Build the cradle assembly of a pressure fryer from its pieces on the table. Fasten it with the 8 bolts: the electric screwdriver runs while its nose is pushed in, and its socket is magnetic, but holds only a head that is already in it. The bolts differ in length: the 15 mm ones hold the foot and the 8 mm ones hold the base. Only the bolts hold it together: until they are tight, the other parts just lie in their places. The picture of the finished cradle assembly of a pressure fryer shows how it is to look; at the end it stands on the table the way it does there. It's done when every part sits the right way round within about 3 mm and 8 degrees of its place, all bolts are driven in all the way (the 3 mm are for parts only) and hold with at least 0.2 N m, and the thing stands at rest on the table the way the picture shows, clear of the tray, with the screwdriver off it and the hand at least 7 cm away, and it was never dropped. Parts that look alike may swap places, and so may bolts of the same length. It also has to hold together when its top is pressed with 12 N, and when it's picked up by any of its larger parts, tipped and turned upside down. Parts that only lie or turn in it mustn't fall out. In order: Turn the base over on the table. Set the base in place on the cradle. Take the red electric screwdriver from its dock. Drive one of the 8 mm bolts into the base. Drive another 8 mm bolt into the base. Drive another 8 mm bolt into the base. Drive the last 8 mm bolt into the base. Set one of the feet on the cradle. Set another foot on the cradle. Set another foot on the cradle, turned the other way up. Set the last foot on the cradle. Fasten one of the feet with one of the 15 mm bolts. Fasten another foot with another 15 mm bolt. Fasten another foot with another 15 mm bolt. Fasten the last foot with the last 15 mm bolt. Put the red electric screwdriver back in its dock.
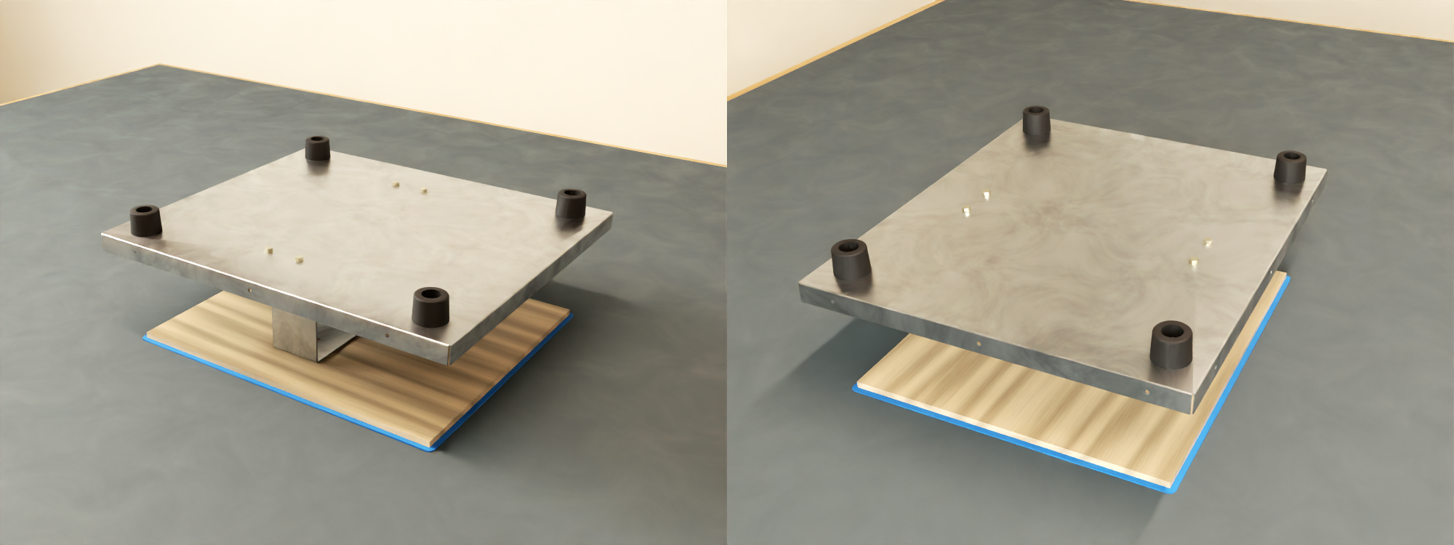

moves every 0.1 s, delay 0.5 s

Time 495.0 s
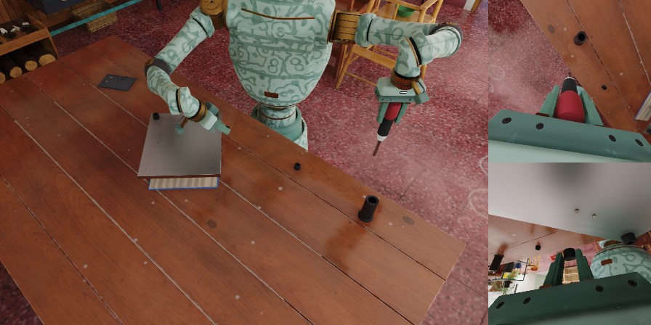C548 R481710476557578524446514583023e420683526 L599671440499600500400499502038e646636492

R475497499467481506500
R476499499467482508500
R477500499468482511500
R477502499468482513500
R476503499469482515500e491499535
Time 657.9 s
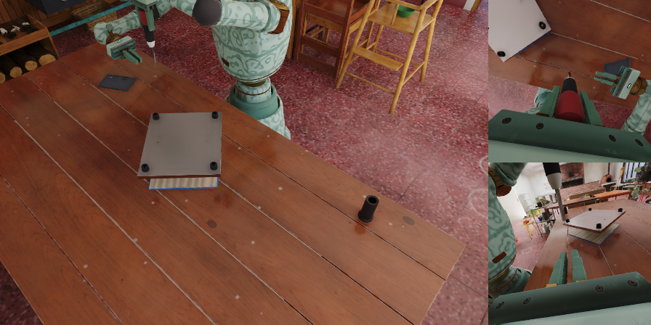C548 R387701572571534438436495423010e386686667 L416657549498600500424499565037e477624509

R453526533522494530500 L542511466
R453525531523494530500 L543513467
R459526526520494525500 L543514468
R471529518514495518500 L543515469
R482532512509497511500 L540515471
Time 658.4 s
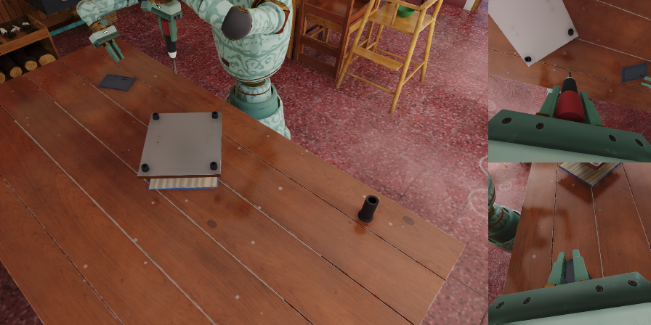C548 R365710587545581461445491417014e381670668 L436657533498600500424499565037e495625497

R491532506 L536515474
R497529503 L528514479
R500521501 L519513486
R501512500 L509509492
R501505500 L503505496
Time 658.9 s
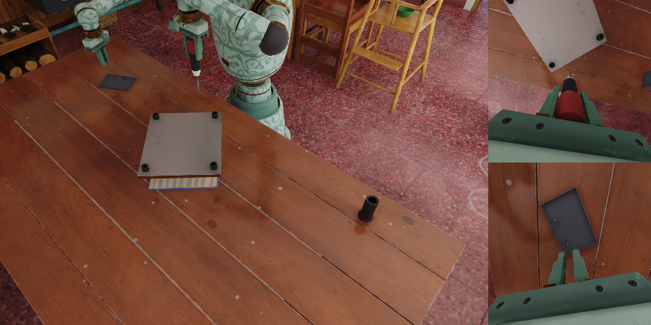C548 R342726603503600498457499410014e379665664 L460666514499600500424499565037e527634488

hold
L500499500
L500500500
L500501500
hold
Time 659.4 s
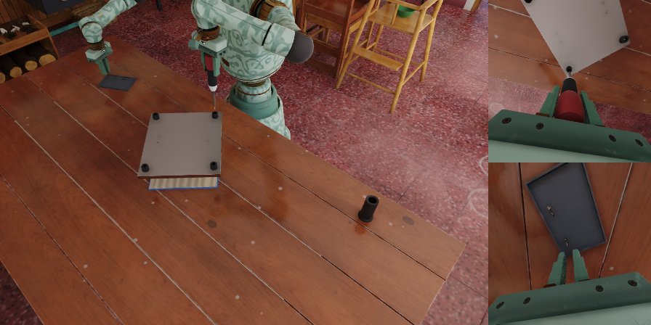C548 R340737604501600500458500409014e380669662 L471673506499600500424499565037e538639488

hold
hold
hold
hold
hold
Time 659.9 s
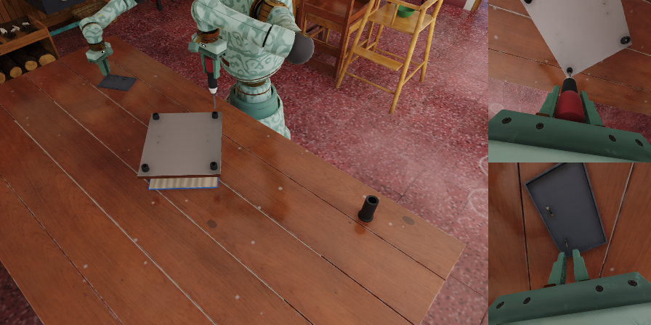C548 R340737604501600500458500409014e380670662 L471674505499600500424499565037e538640488

hold
hold
hold
hold
hold
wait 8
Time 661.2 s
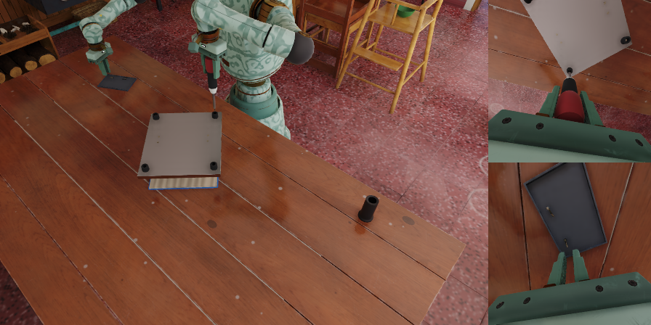C548 R340737604501600500458500409014e380670662 L471674505499600500424499565037e538640488

hold
hold
hold
hold
hold
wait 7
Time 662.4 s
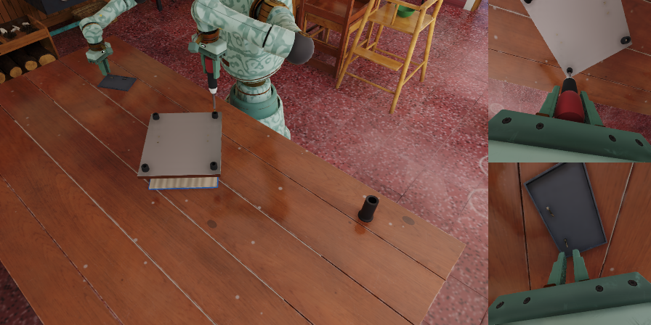C548 R340737604501600500458500409014e380670662 L471674505499600500424499565037e538640488

hold
hold
hold
hold
hold
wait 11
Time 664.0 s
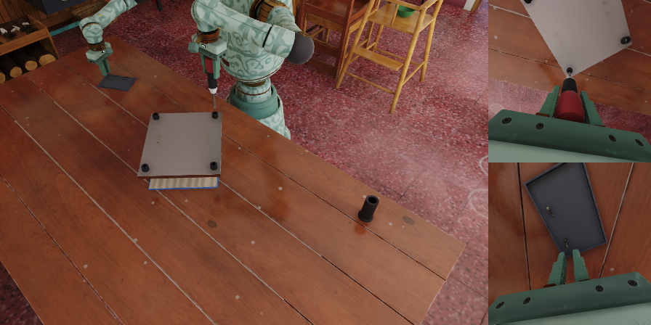C548 R340737604501600500458500409014e380670662 L471674505499600500424499565037e538640488

hold
hold
hold
hold
hold
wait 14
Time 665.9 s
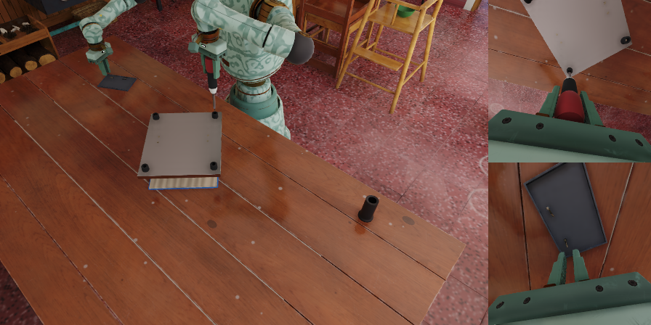C548 R340737604501600500458500409014e380670662 L471674505499600500424499565037e538640488

hold
hold
hold
hold
hold
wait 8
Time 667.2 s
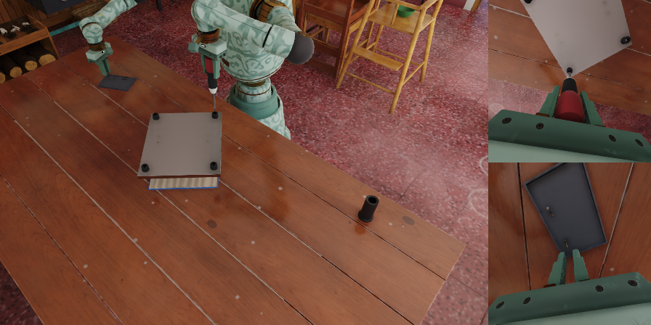C548 R340737604501600500458500409014e380670662 L471674505499600500424499565037e538640488

hold
hold
hold
hold
hold
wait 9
